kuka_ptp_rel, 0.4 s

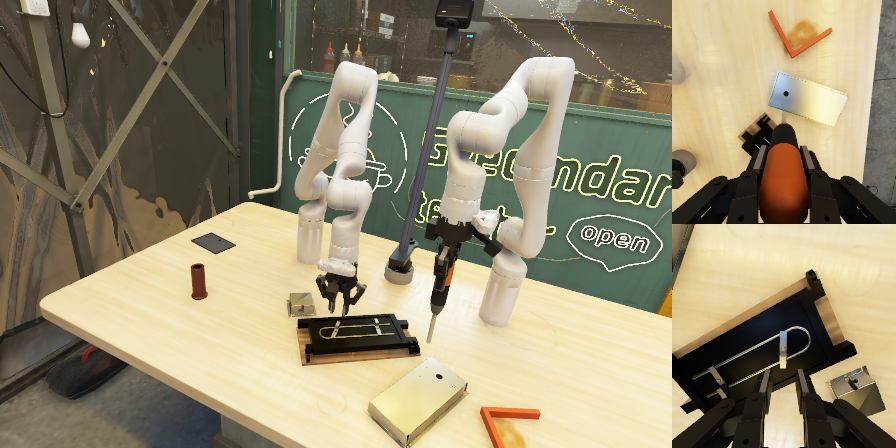R joints 53 32 21 107 -16 44 -15, 397 -56 868, 0 1 -100, 15 -99 -1, 26. L joints 40 12 22 96 -5 73 -102, 415 186 1054, -1 0 -100, 100 -8 -1, 35. Camera 1173 251 1484, -83 -36 -42, -43 90 8

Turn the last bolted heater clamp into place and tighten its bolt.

R: PTP_REL {A1 0.34, A2 0.19, A3 0.19, A4 -0.20, A5 0.03, A6 0.31, A7 -0.76}
L: PTP_REL {A1 -3.94, A2 -2.18, A3 1.71, A4 0.87, A5 0.66, A6 1.24, A7 5.51}
L: GRIP(25.3)
